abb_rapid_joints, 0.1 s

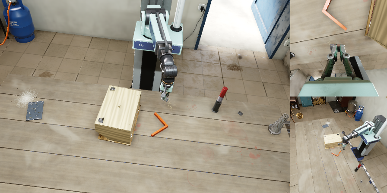R joints -14 86 22 22 0 -86 23, 539 125 164, 0 0 -100, -16 -99 0, 7. Torso joints 695. Base. Camera 1575 2 1339, -66 0 -75, -9 99 8
MoveAbsJ [-14.2,86.2,22.4,22.4,0.4,-86.1,23.2], vmax, fine, tool0;
g_MoveTo 6.9;
Set_torso [695.0];
Set_base [0.0,0.0,0.0];

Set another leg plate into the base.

MoveAbsJ [-6.7,88.8,21.0,21.0,0.4,-88.8,14.2], vmax, fine, tool0;
g_MoveTo 0.2;
